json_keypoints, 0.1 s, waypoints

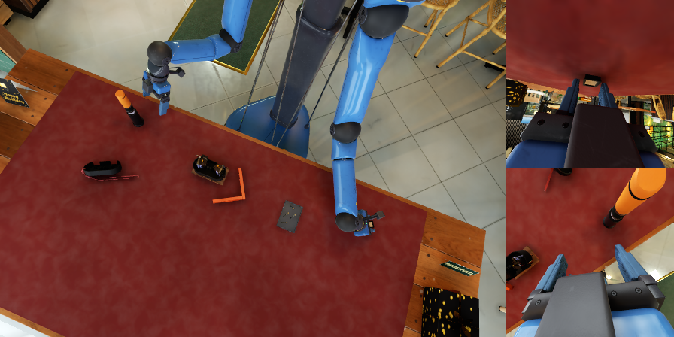R 506 -311 178, 36 -8 -93, -21 -98 0, 92. L 342 640 22, -45 54 -71, -77 -64 -1, 39. Base. Camera 784 273 1154, -29 -13 -95, -59 80 7
{"right": {"points": [462.6, -301.5, 289.6, 517.5, -256.0, 177.9, 494.1, -366.0, 178.1]}, "left": {"points": [396.1, 574.2, 106.9, 319.4, 620.7, 21.9, 364.4, 658.4, 22.3]}, "base": [0.0, 0.0, 0.000]}

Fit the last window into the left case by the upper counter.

{"right": {"points": [462.5, -302.4, 289.3, 517.5, -256.3, 177.9, 493.7, -366.2, 177.5]}, "left": {"points": [395.4, 575.2, 105.8, 318.4, 620.9, 20.6, 363.1, 659.1, 21.1]}, "base": [-0.1, -0.3, 0.000]}
